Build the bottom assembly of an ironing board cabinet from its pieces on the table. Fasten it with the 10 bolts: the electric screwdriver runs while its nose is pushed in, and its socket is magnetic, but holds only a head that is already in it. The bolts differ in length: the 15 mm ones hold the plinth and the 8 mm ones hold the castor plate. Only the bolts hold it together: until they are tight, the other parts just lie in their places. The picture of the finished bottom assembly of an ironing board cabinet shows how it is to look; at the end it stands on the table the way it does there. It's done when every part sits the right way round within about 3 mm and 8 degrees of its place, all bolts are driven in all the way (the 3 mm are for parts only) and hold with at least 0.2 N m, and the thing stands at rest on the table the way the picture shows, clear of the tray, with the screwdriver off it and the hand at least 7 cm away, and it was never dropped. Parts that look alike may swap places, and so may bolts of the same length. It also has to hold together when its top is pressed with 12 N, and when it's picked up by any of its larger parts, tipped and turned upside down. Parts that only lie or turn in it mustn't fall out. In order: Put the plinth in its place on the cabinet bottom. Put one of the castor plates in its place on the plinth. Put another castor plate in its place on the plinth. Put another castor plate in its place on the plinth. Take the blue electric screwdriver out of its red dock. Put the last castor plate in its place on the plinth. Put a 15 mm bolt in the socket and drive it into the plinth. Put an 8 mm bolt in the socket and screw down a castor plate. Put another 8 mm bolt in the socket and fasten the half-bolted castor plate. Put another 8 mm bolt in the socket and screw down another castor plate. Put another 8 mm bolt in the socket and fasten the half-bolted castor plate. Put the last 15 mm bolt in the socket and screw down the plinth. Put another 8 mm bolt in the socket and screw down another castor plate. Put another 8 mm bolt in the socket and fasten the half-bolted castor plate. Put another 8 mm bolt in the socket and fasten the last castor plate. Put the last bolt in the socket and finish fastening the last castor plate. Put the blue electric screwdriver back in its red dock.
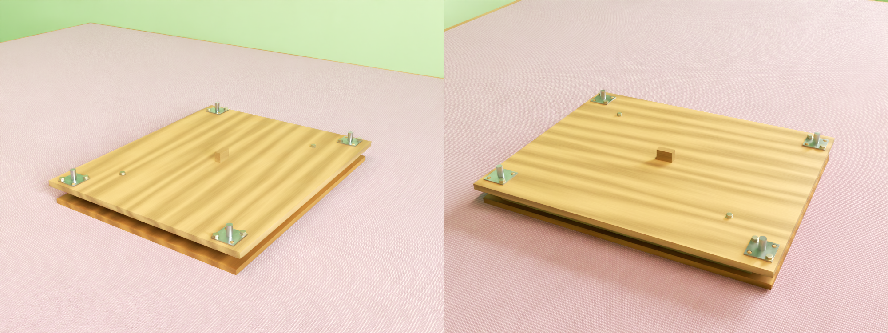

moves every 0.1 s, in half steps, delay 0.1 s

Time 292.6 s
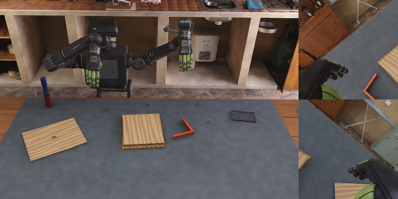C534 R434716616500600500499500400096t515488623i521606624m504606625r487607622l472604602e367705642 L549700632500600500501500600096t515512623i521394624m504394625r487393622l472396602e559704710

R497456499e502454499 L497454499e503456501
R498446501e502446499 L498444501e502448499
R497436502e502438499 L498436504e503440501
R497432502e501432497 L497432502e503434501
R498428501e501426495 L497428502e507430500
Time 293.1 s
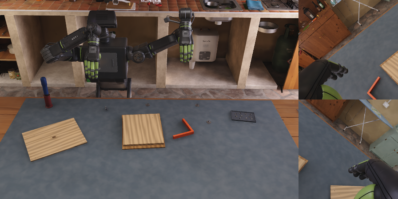C534 R434700616500600500499500400096t515488623i521606624m504606625r487607622l472604602e366688643 L549684632500600500501500600096t515512623i521394624m504394625r487393622l472396602e558687710

R498426501e501422490 L497424502e513426502
R498424501e499420487 L498422501e516422504
R497424502e497416480 L498422501e521418504
R498426504e494414475 L498424501e529418506
R498428504e494414471 L497426502e535420507
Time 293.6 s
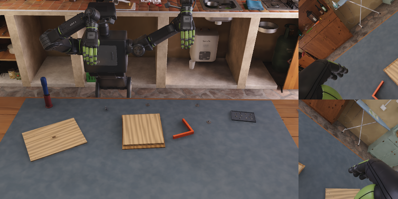C534 R434680616500600501499501400096t515488623i521606624m504606625r487607622l472604602e368670646 L549664632500600500501500600096t515512623i521394624m504394625r487393622l472396602e554668709

R498432501e493414465 L497430502e540420508
R498436501e490418461 L498436501e546424510
R498444501e488422458 L498442501e551428511
R499452503e487428456 L497450499e554434512
R498458504e488436453 L497458499e555442513
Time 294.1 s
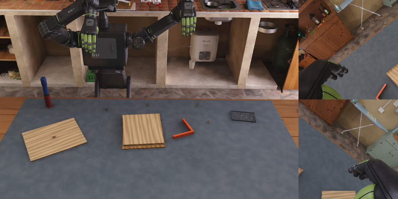C534 R434664616500600500499500400096t515488623i521606624m504606625r487607622l472604602e368655647 L549648632500600499501501600096t515512623i521394624m504394625r487393622l472396602e552653708

R497468502e488446453 L497468502e555452513
R497478502e487456456 L498476504e552462513
R498488501e489468460 Le547472511
Re493478465 L498494501e540482508
Re495486473 Le531490505
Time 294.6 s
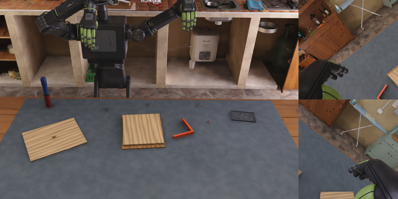C534 R434659616500600500499500400096t515488623i521606624m504606625r487607622l472604602e367649645 L549643632500600500501500600096t515512623i521394624m504394625r487393622l472396602e555647709

R498500504e497490480 Le523494503
hold
hold
hold
hold
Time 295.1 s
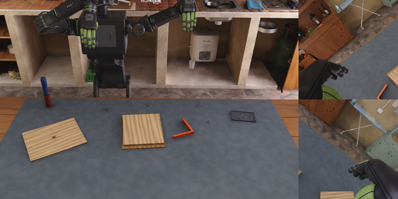C534 R434660616500600501499501400096t515488623i521606624m504606625r487607622l472604602e366647642 L549644632500600500501500600096t515512623i521394624m504394625r487393622l472396602e559646710

hold
hold
hold
hold
hold
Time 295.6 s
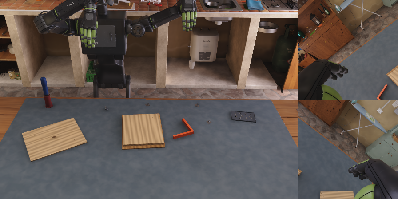C534 R434660616500600501499501400096t515488623i521606624m504606625r487607622l472604602e366647642 L549643632500600500501500600096t515512623i521394624m504394625r487393622l472396602e559646710

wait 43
Rm500497500
Ri498500500m500480498r500487501l500497502
Ri496500500m501453483r500460494l502476507
Ri495500500m502446459r502440468l506444494
Rm502464455r503452451l507441464
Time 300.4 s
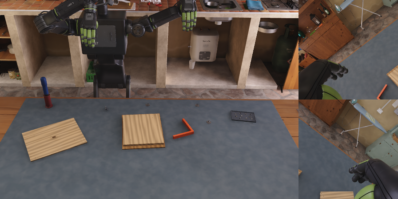C534 R434660616500600500499500400084t515488623i518605624m505567614r487575619l473586609e366647642 L549643632500600500501500600096t515512623i521394624m504394625r487393622l472396602e559646710

Ri498500500m501487470r502479456l504466454
Rr501496477l501494469
Rm500499496l500501488
hold
Rr500500499
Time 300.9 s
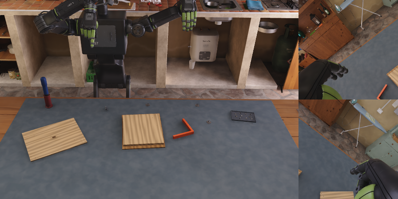C534 R434660616500600500499500400072t515488623i515605624m506544575r490540567l478539562e366647642 L549643632500600500501500600096t515512623i521394624m504394625r487393622l472396602e559646710

Rt500501500i500499500l500500498
Rt500512502i500489502
Rt500514501i500487501
Rt500513499i500485496
Rt500510493i500488490
Rt500512485i500488483
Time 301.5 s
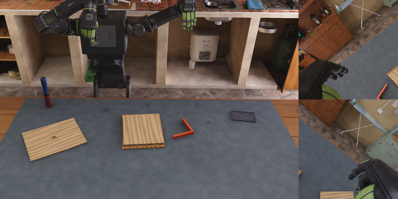C534 R434660616500600500499500400044t515506622i515585620m506543574r490540567l478539559e366647642 L549643632500600500501500600096t515512623i521394624m504394625r487393622l472396602e559646710

Rt501510484i501490487
Rt501511489i501490493
Rt501511496i501490499
Rt501512499i501495500
Ri501495500
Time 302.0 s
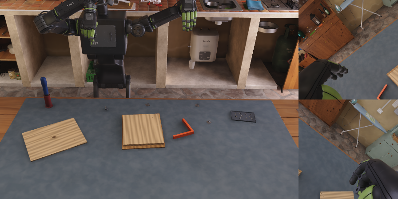C534 R434660616500600500499500400019t517522607i517569608m506543574r490540567l478539559e366647642 L549643632500600500501500600096t515512623i521394624m504394625r487393622l472396602e559646710

Rt499498499i500497499r500501499
Rt500504497i502489496m500500498r500500498l501501498
Rt501515493i503481490m500500497r500500497
Rt503520492i504481490m500500497r500500497l501501497
Rt500496503i498509505m500500502r500500502l500500502
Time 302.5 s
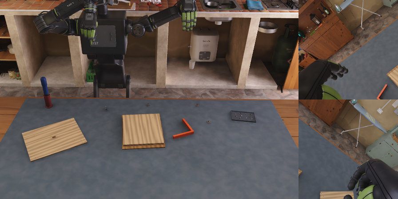C534 R434660616500600500499500400000t517536602i520553601m506543571r490540564l479540558e366647642 L549643632500600500501500600096t515512623i521394624m504394625r487393622l472396602e559646710

Rm500500502r500500502l500500502
Rm500500502
Rm500501501r500500501l500499501
hold
hold
Rm500500501
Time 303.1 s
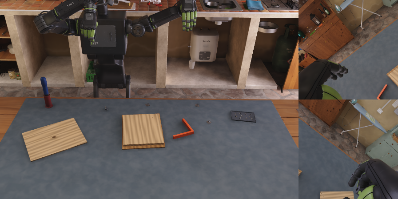C534 R434660616500600500499500400011t517528607i517566608m506543574r490540566l479539560e366647642 L549643632500600500501500600096t515512623i521394624m504394625r487393622l472396602e559646710

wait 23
R497500502
R491508501e490500499
R484520496500498500500e475502501
R475536490500494500500e458502507
R466554486500492500500e443504514
R456568482499492498500e432512516
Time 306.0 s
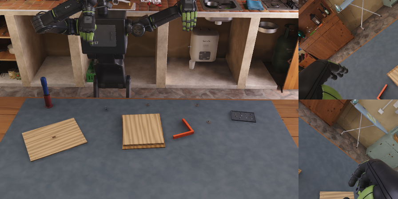C534 R431666614499600500502500400011t517528607i517566608m506543574r490540566l479539560e357648644 L549643632500600500501500600096t515512623i521394624m504394625r487393622l472396602e559646710

R451580481499492498500
R450586479499490498500
R450588476500490500500
R450586476500490500500e442556512
R449584477500490500500
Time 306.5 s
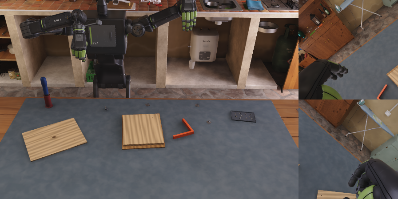C534 R418689608500600500510500401011t517528607i517566608m506543574r490540566l479539560e340661646 L549643632500600500501500600096t515512623i521394624m504394625r487393622l472396602e559646710

R447584478499490498500e448570518
R447586478497490499500
R449586477497490499500
R450588479500490500500
R450586476500490500500
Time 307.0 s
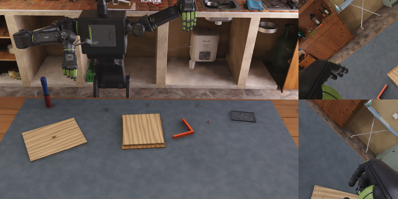C534 R404713601500600499520499402011t517528607i517566608m506543574r490540566l479539560e326678653 L549643632500600500501500600096t515512623i521394624m504394625r487393622l472396602e559646710

R450586476500490500500
R450586476499490498500e469536533
R448586476497490499500
R448584476497490499500
R449586477499490498500
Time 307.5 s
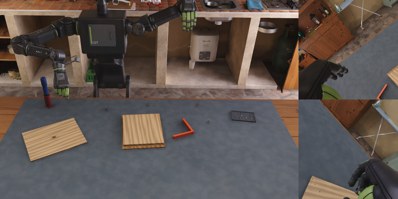C534 R391737594500600499529499404011t517528607i517566608m506543574r490540566l479539560e319689661 L549643632500600500501500600096t515512623i521394624m504394625r487393622l472396602e560646710

R450584476499490498500
R449586475498490501500
R449586475498490501500
R450586476499490498500e500522504
R451586478499492498500
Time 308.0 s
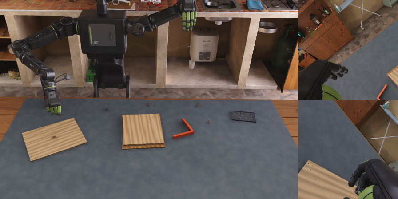C534 R378761587500600499539499408011t517528607i517566608m506543574r490540566l479539560e317697665 L549643632500600500501500600096t515512623i521394624m504394625r487393622l472396602e559646710

R451584478497492499500
R458580481497492499500
R465570484497492499500
R471560487498494501500
R481550493
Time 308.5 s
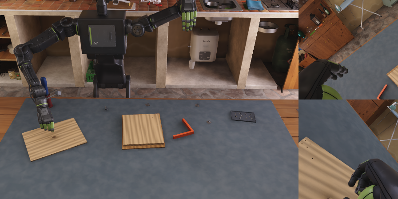C534 R367782582501600498546498411011t517528607i517566608m506543574r490540566l479539560e321704664 L549643632500600500501500600096t515512623i521394624m504394625r487393622l472396602e559646710

R492536498500498500500
R497522502
R498512501
R498504501
R499500503
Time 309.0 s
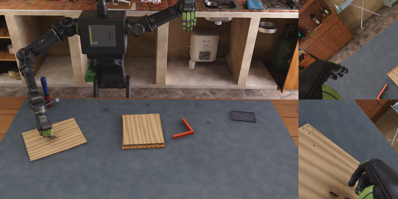C534 R365790581501600499547498412011t517528607i517566608m506543574r490540566l479539560e323707663 L549643632500600500501500600096t515512623i521394624m504394625r487393622l472396602e559646710

hold
hold
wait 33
R502500503
R506502506
R509506511e502498496
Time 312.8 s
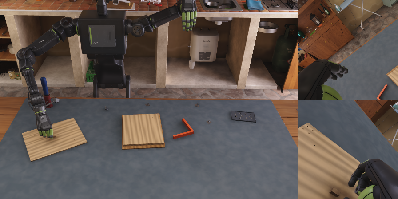C534 R365791581501600498547498412011t517528607i517566608m506543574r490540566l479539560e323708663 L549643632500600500501500600096t515512623i521394624m504394625r487393622l472396602e559646710

R511510514
R511512510t500501500i500499500
R508516509t500502500i500498500
R504516507t500503499i500497499m500500499r500500499l500500499
R499514503t501505498i501495498m500500497r500500497l501500498
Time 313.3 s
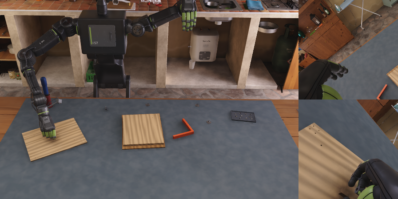C534 R368794584501600498547498412010t517529606i517565608m506543574r490540566l479539560e324708663 L549643632500600500501500600096t515512623i521394624m504394625r487393622l472396602e559646710

R498510501t501506497i501494497m500500497l501500497
R499506503t500499501i500501501m500500501r500500501l500500501
hold
hold
Rt500498501
